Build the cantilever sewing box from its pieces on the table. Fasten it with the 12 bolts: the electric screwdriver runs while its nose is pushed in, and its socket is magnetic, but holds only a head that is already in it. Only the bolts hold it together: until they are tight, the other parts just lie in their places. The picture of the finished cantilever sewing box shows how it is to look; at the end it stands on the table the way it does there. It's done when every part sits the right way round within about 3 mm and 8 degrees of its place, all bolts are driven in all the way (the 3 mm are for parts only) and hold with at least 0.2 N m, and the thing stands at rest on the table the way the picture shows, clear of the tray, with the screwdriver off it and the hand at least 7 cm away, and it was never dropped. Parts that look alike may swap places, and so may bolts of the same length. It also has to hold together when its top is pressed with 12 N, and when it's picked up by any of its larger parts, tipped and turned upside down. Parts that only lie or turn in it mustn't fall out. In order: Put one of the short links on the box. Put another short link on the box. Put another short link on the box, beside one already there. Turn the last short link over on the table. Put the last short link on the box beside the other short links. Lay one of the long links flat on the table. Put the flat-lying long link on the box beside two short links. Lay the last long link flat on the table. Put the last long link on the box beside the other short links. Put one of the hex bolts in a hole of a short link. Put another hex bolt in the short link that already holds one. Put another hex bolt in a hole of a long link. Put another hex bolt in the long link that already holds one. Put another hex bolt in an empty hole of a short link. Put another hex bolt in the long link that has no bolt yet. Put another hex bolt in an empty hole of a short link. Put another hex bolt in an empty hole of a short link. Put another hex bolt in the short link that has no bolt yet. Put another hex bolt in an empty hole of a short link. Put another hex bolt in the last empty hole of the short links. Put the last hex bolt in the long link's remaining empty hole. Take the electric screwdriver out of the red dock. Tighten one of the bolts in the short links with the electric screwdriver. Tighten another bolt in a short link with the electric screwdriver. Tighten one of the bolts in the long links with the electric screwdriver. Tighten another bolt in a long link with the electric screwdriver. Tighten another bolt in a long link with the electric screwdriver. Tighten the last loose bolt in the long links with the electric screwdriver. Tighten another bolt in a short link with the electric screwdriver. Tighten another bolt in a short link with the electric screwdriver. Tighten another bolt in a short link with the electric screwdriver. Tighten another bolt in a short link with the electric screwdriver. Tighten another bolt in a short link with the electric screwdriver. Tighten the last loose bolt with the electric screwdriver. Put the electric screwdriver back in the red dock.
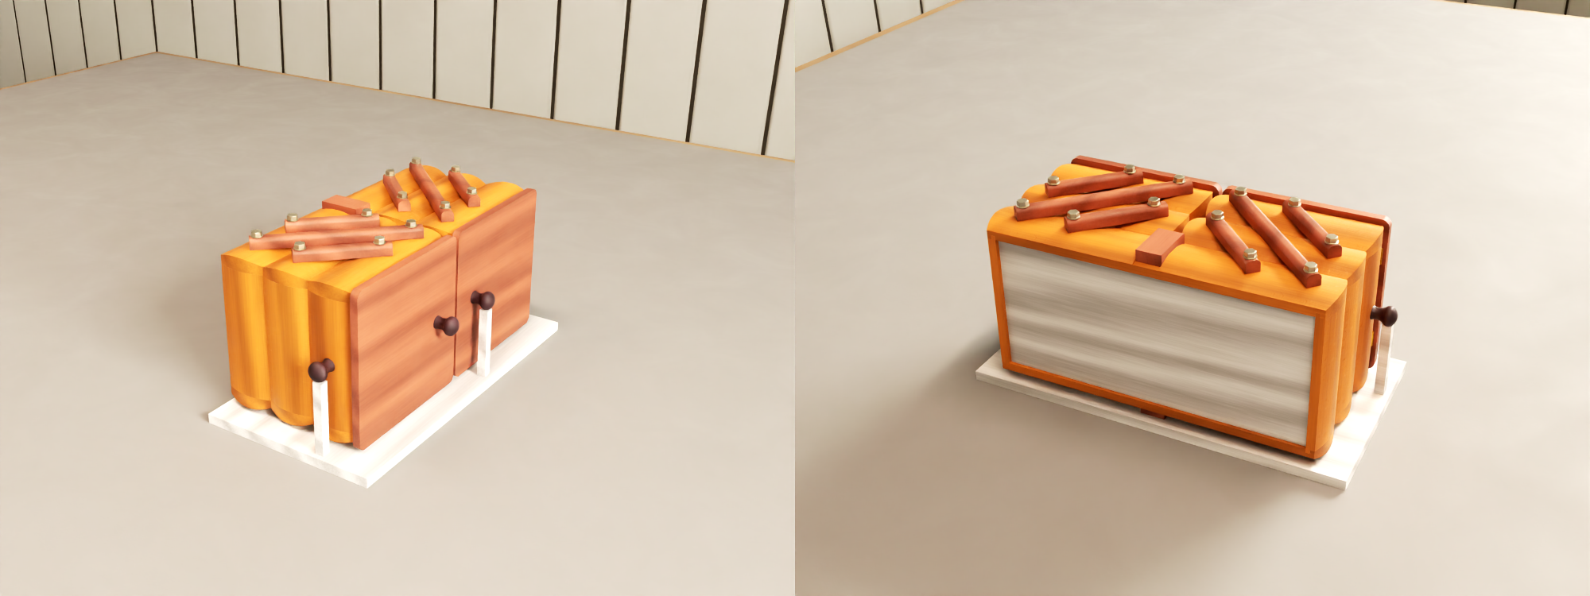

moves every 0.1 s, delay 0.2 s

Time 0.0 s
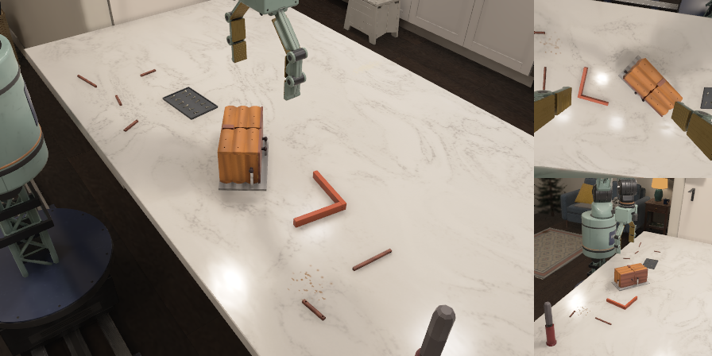C540 R497633489501600501443500582176e410474513

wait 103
R500502500
R500506500e500506500
R500513500e499513500
R500520500e499520500
R500524500e499525500
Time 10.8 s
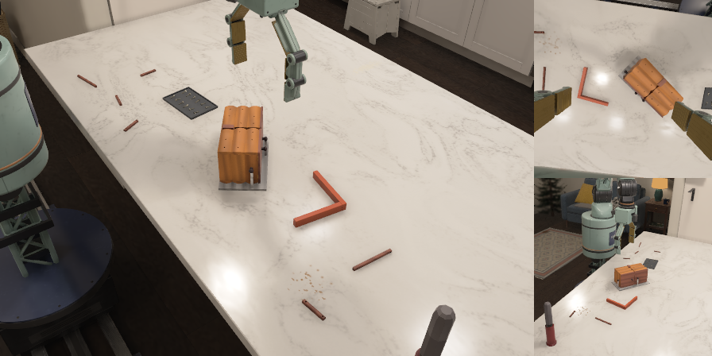C540 R497635489501600501443500582176e410474513

R500528500e499529500
R500532500e499533500
R500535500e498537501
R500535500e495540501
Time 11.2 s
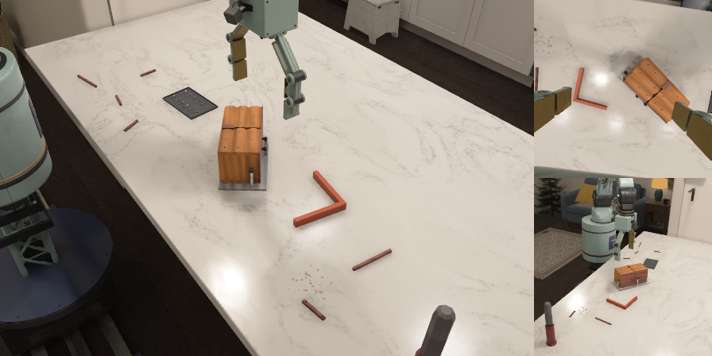C540 R497646489501600501443500582176e410484512

R500532500e492541502
R500530500e490541503
R500527500e488540503
R500522500e487537504
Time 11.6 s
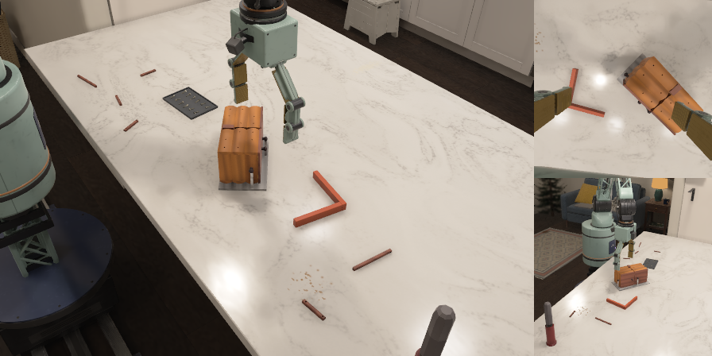C540 R498662489501600501443500582176e413499512

R500515500e486531504
R500508500e487523504
Re489515503
hold
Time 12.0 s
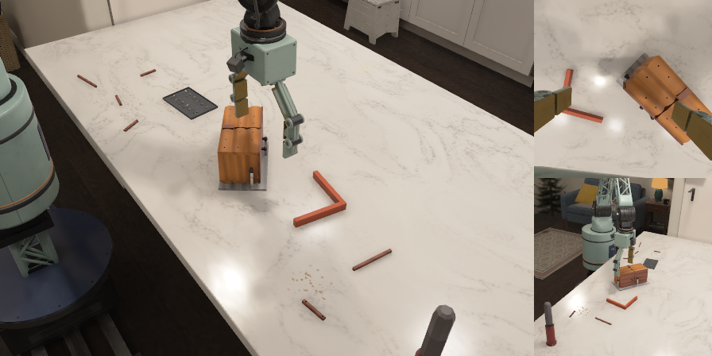C540 R498669489501600501443500582176e412506512

hold
hold
hold
hold
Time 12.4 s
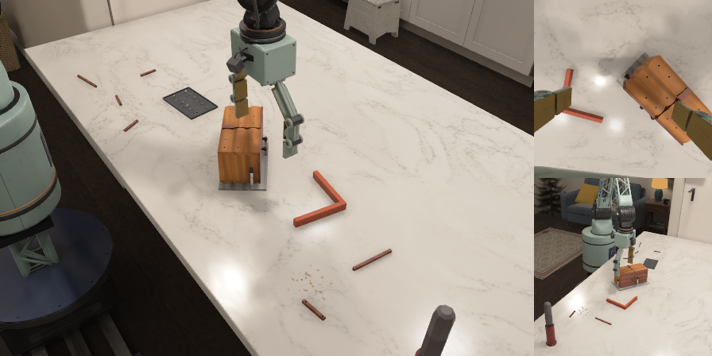C540 R498669489501600501443500582176e409509513

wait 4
R500500500500500500496
R502500498500502500500
R504500496500504500482
R509500491500508500500
R513500486500512500476
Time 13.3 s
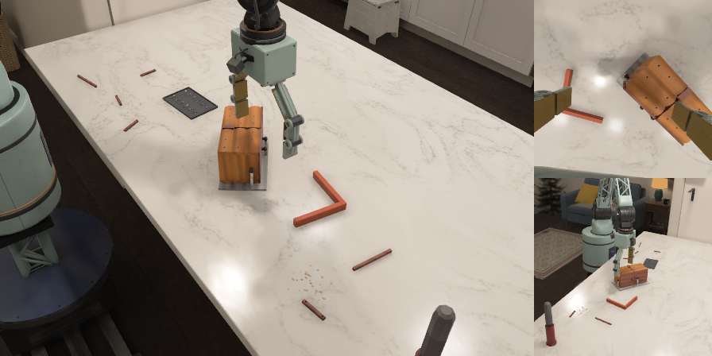C540 R498669488501600501444500583172e410510512

R519501479500517500500
R524502474500522500462
R528504471500526500500
R531507468499528499463
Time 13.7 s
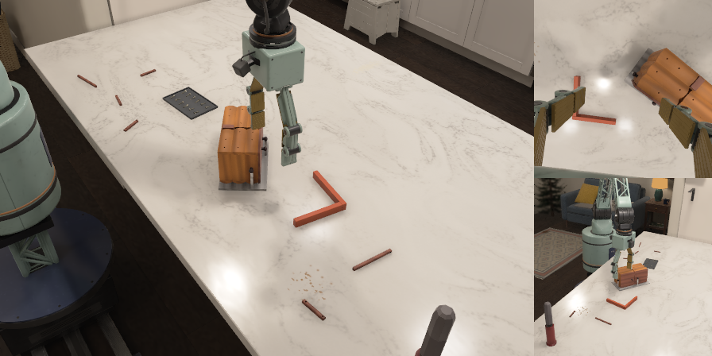C540 R505669481501600501463499593130e415515507

R532510467499529499500
R532512467499529499477
R532514467499528499500
R531516467499527498495
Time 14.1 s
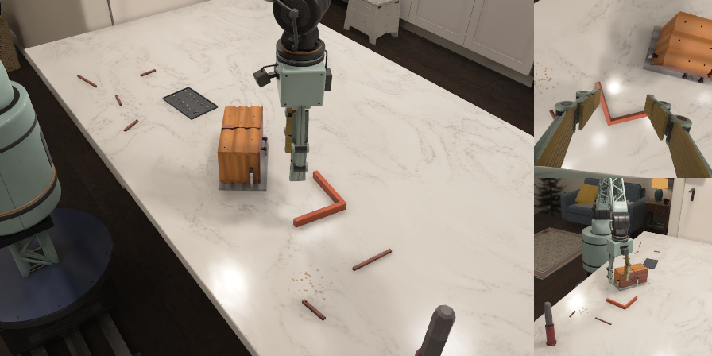C540 R518672468500600501504499600080e425527499

R530518467498527498500
R530520468498527498500
R528521471498525498500
R524521473499523498500
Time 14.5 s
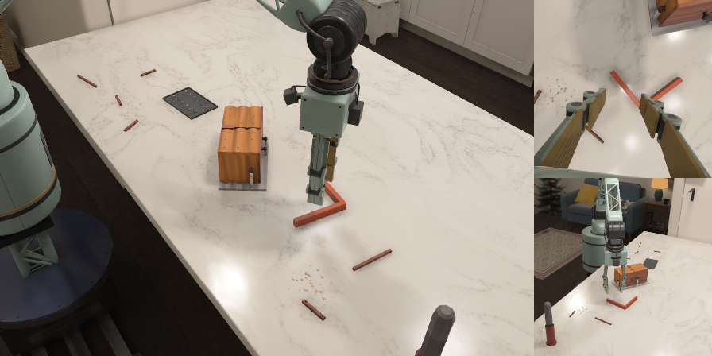C540 R530678454500600501544499590067e435543490

R520518479499518498500
R516515483498514498500
R511511489498510498500
R507506493499506498500
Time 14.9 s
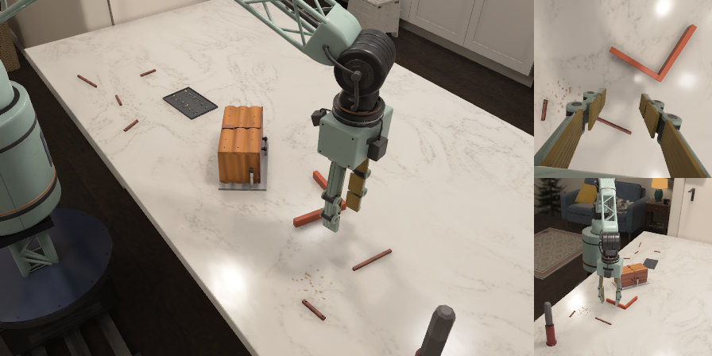C540 R540686443500600501570499572067e442557484

R504503497
hold
R500500500499500499500
hold
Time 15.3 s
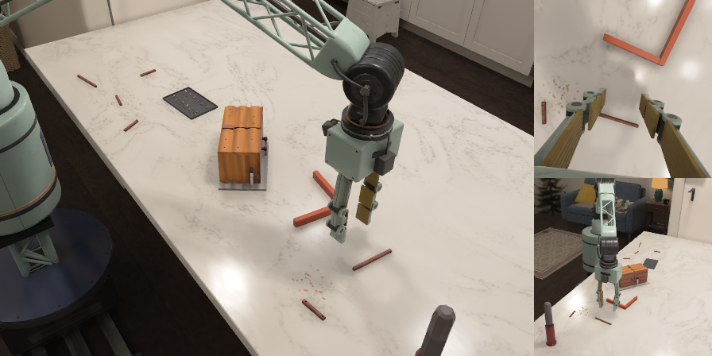C540 R543689441501600501575499566067e443559483

hold
hold
hold
hold
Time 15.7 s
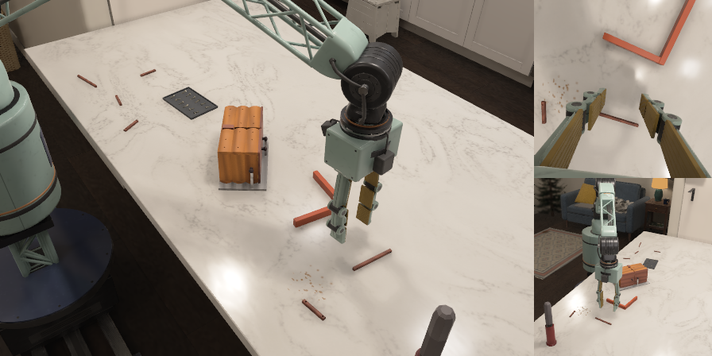C540 R543689441502600500575499566067e443559483

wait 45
R499499497500497500500
R497497494500494500500
R494496489500489500500
R492495485500483500500
R489494478500477500500
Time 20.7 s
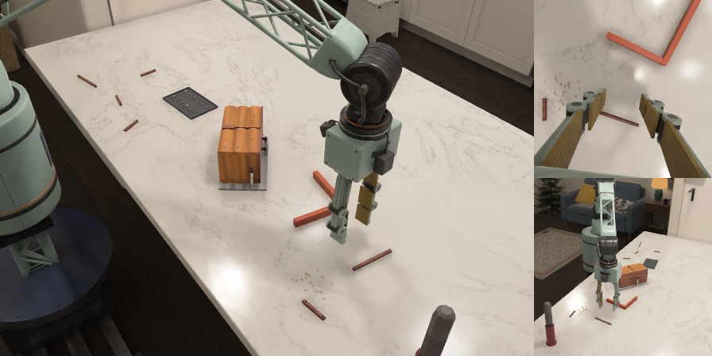C540 R542688439502600500571499571067e442558482

R487493473500472500500
R484495469500468500500
R484498467500466500500
R483501466500465500500
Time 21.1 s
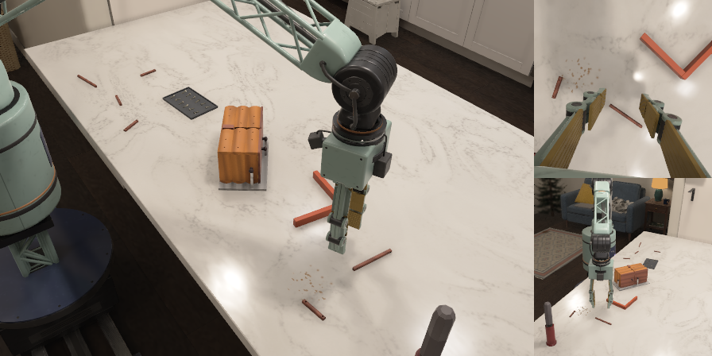C540 R537685429502600500541499591067e438556476

R483504466500465501500
R483507467499465501500
R484509467499465500500
R485510469499467500500
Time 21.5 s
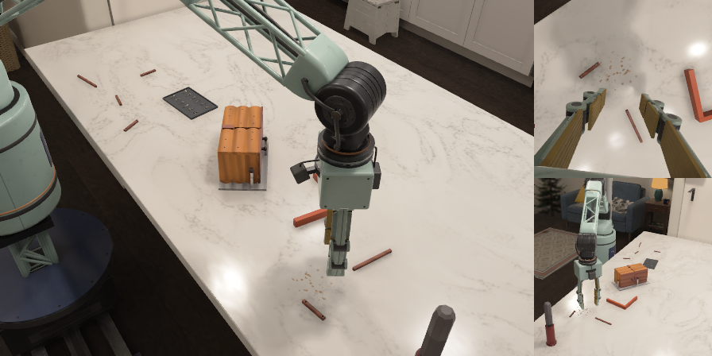C540 R530686415501600501489499599067e435558468

R487511472500471500500
R489511478499476500500
R491510482499482500500
R494507489499488500500
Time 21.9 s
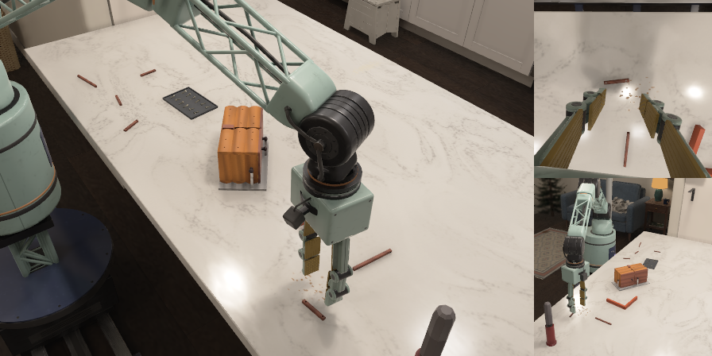C540 R524691402501600502446499584067e432561460

R496505493499493500500
R498501497
hold
hold
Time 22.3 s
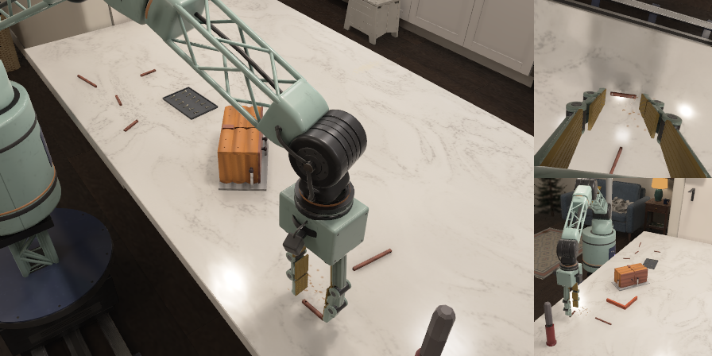C540 R522693398501600501433500574067e432563458

hold
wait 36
R500501500500500500503
R500502500500500500503
R500504501500500500496
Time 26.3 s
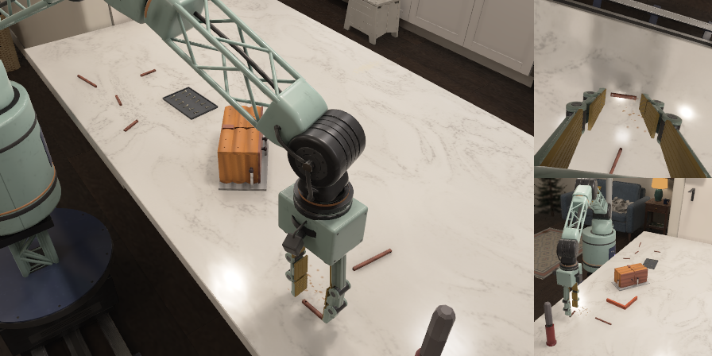C540 R522693398501600501433500574067e432562458

R500506501
R500508501500500500492
R501509500
R501508500
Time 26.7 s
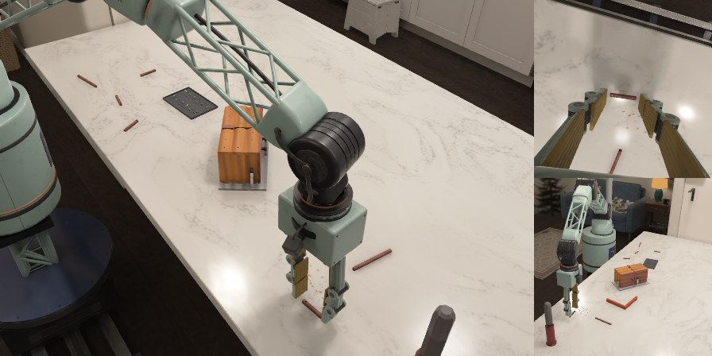C540 R522695398501600501433500574061e432563458

R500506500
R500504500
R500503500
hold
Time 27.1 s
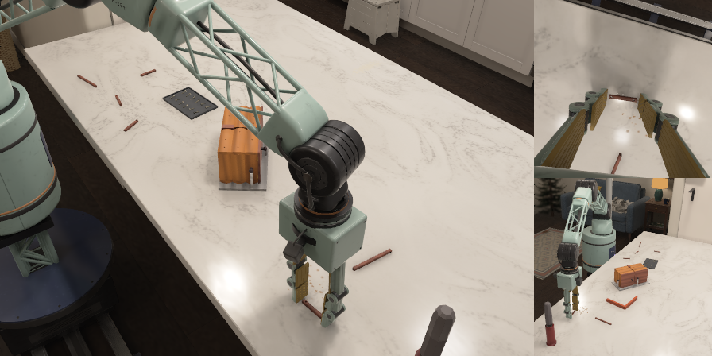C540 R522698398501600501433500574061e433565458

hold
R500500500500500500490
hold
hold
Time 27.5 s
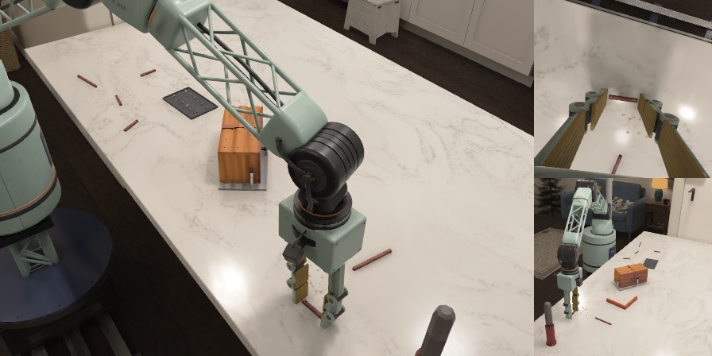C540 R522699398501600501433500574061e433565458

hold
hold
R500500500500500500495
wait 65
R500499500
R500498500
R499493502500501500500
R498489505500502500500
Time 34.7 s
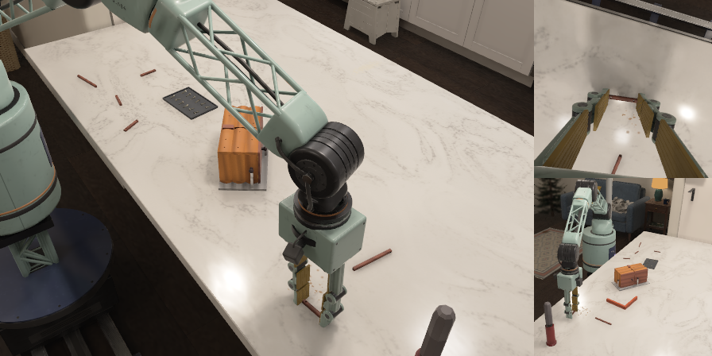C540 R522699398501600501433500574055e433565458

R496482510500505500500
R494478515500507500500
R492473522500510501500
R490471529501513501500
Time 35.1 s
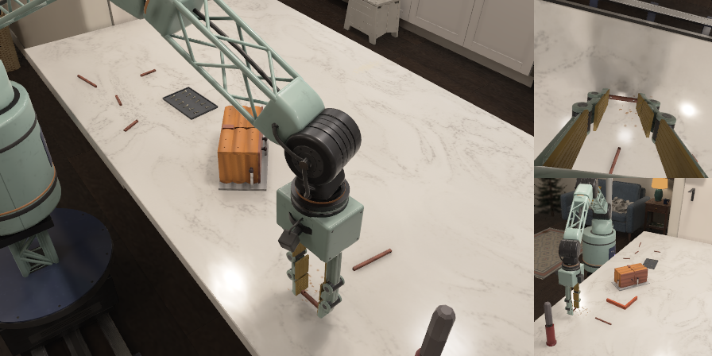C540 R520692402502600500438501578055e430557461

R488470535501516501500
R486471538501517501500
R485474541501519502500
R484476543502520502500
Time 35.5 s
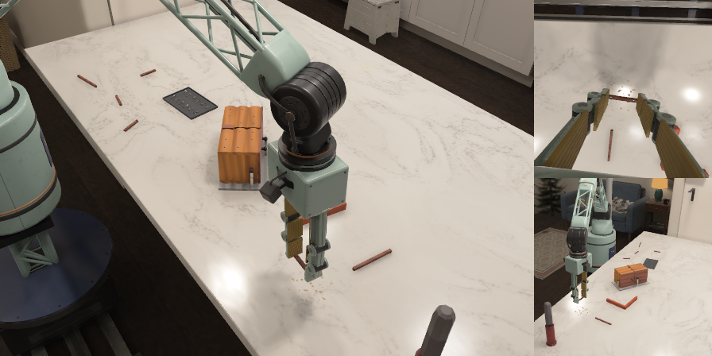C540 R515680416503600499457502590055e424541471

R484478544502520502500
R483479544502520502500
R484482546502520502500
R483484546502521501500
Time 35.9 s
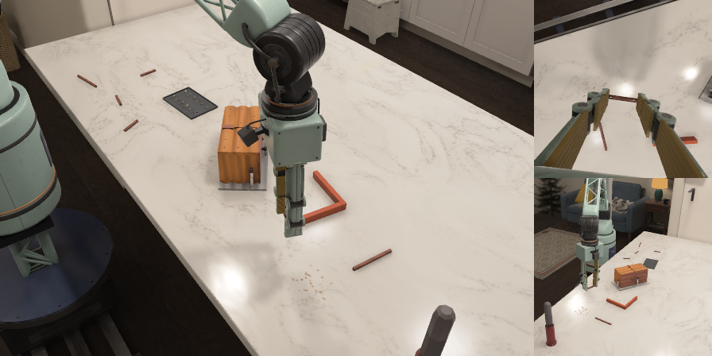C540 R509671432503600499482501598055e419529480

R483487547502521501500
R483489547502522501500
R483491548502522502500
R483493548502522502500
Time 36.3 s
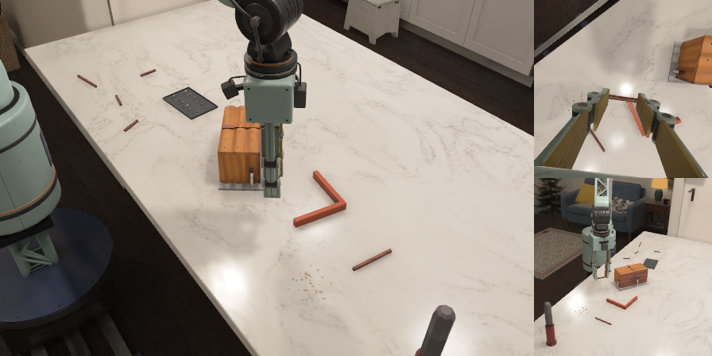C540 R501664454503600499518500598055e410514495

R483496549502522502500
R483500549502522501500
R483504546502521501500
R483507543502519501500
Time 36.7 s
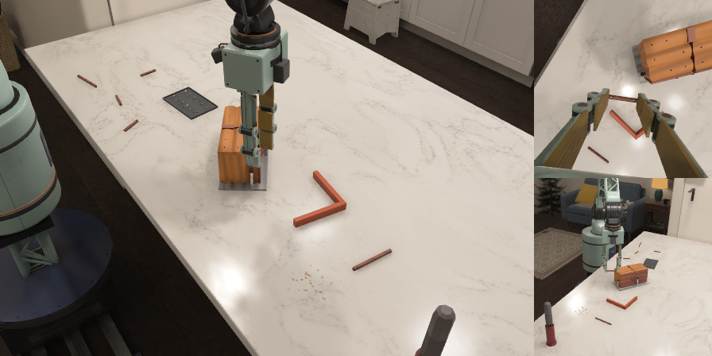C540 R493663474503600499549500587055e404507507

R487510537502516501500
R490511530501513501500
R492512521501510501500
R495511513501507501500
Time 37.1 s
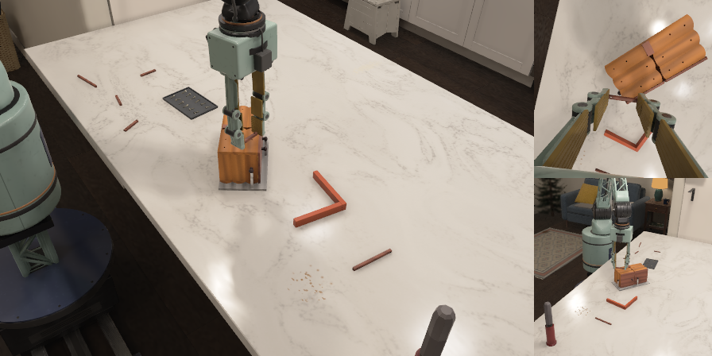C540 R487666489502600499567499574055e402504513

R498508507
R500504503
R500502500501500500500
hold
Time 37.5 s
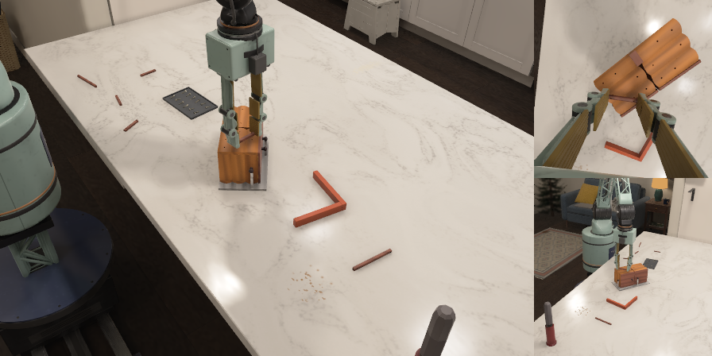C540 R486670494501600499573500568055e403504516

hold
hold
hold
hold
hold
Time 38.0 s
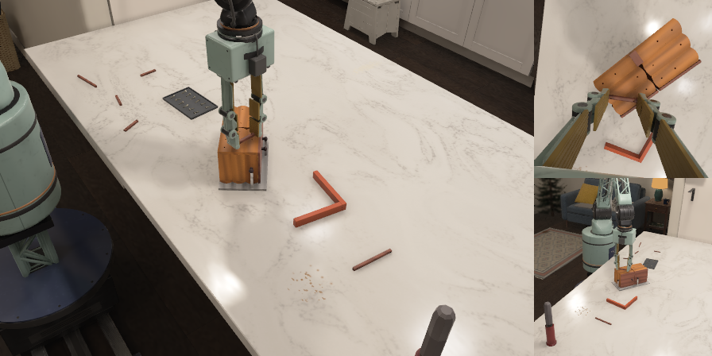C540 R486670494501600500573499568055e404504515

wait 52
R500501500
R500502500
R501503501500499500500
R501503501
R501503500
R500503500
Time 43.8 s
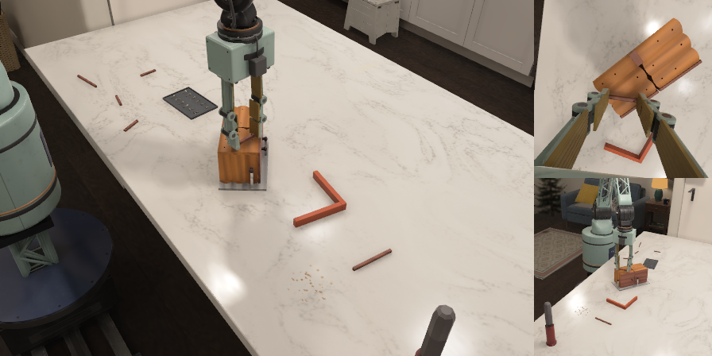C540 R486671494501600500573499569055e404505515

R500503500
R500502500
R500502500
hold
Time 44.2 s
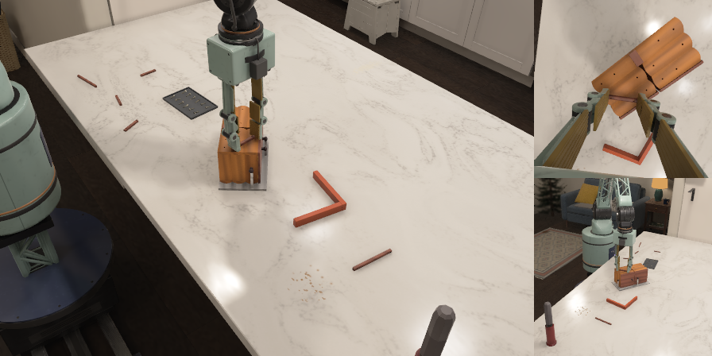C540 R486672494501600500573499569055e405505515

R500501500
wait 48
R500500500500500500515
R500500500500500500504
hold
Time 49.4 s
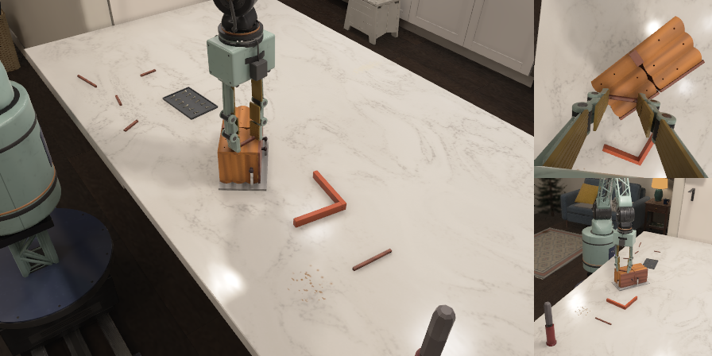C540 R486673494501600500573499569055e405506515

hold
hold
hold
hold
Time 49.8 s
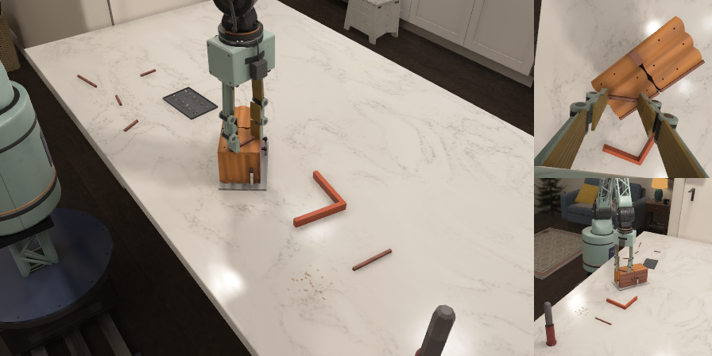C540 R486673494501600500573499569059e405506515

hold
R500499500
R500497500
R500495500500500500503
R500493500
R500492500500500500507
R500491500
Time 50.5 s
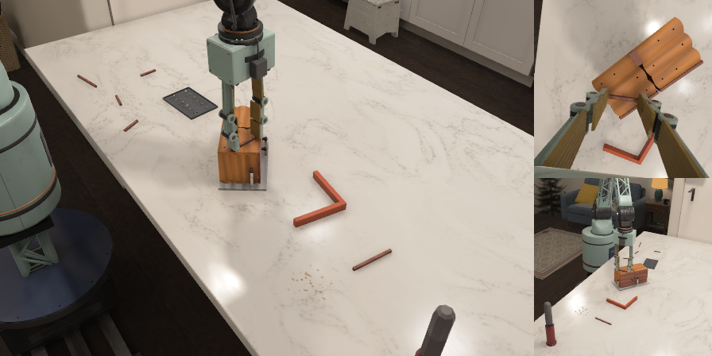C540 R486671494501600500573499569059e405505515

R500491500
R500493500
R500496500
hold
